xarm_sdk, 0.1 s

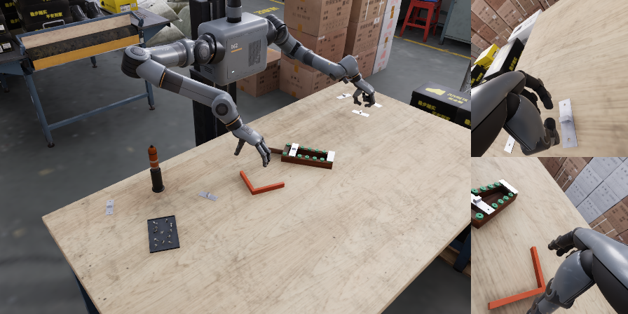R 496 -288 134, 0 0 -100, 87 50 0, 96, tips 17 -13 122, 29 106 123, 6 107 125, -18 107 121. L 440 494 39, -1 0 -100, -85 -53 0, 5, tips 17 -31 108, 25 -61 109, 6 -44 75, -13 -40 66. Base. Camera 1363 -1083 991, -62 51 -59, 64 77 -1
right.set_servo_cartesian([495.6, -288.1, 133.8, -180.0, 0.2, 119.9])
right.set_gripper_position(850)
right.move_thumb(16.9, -12.7, 122.0)
right.move_index(29.1, 106.0, 123.5)
right.move_middle(5.6, 106.9, 124.6)
right.move_ring(-18.0, 106.9, 121.1)
left.set_servo_cartesian([440.3, 494.0, 38.8, 179.8, 0.3, -57.9])
left.set_gripper_position(44)
left.move_thumb(17.4, -31.1, 108.0)
left.move_index(25.3, -61.4, 109.1)
left.move_middle(5.6, -43.9, 74.6)
left.move_ring(-13.1, -40.0, 66.5)
base.move(0.0, 0.0, 0.0)

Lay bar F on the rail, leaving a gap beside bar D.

right.set_servo_cartesian([495.6, -288.3, 133.7, -179.9, 0.2, 119.9])
right.move_thumb(16.8, -12.6, 122.0)
right.move_index(29.1, 105.9, 123.5)
right.move_ring(-18.0, 106.8, 121.1)
left.set_servo_cartesian([443.5, 486.5, 18.8, 179.9, 0.3, -57.9])
left.set_gripper_position(41)
left.move_thumb(17.5, -31.2, 108.0)
left.move_index(25.1, -61.5, 109.2)
left.move_middle(5.6, -44.0, 74.3)
left.move_ring(-13.2, -40.3, 66.3)
